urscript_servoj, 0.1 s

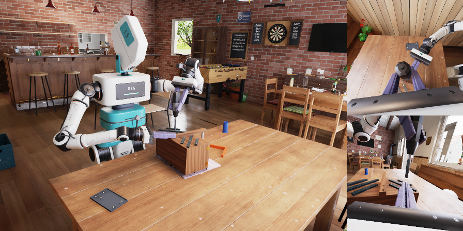R joints 34 38 -48 110 -92 23 -36, 507 32 985, 42 90 -11, 91 -42 0, 2. L joints 92 29 -58 87 -80 89 167, 514 32 1137, 15 -56 -82, -97 -26 0, 34. Torso joints 339. Base. Camera 1385 -744 1457, -72 63 -30, 65 76 4
servoj([0.5868, 0.6706, -0.8341, 1.9272, -1.6119, 0.4073, -0.6293]) # right
rq_move(252) # right
servoj([1.6076, 0.5126, -1.0087, 1.5238, -1.3982, 1.5589, 2.9063]) # left
rq_move(187) # left
set_torso([0.339])
set_base([0.000, 0.000, 0.0000])

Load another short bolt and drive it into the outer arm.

servoj([0.5872, 0.6715, -0.8353, 1.9297, -1.6204, 0.4060, -0.6199]) # right
rq_move(255) # right
servoj([1.6034, 0.5161, -1.0088, 1.5298, -1.3994, 1.5558, 2.9068]) # left
rq_move(207) # left
set_base([0.000, 0.000, -0.0002])
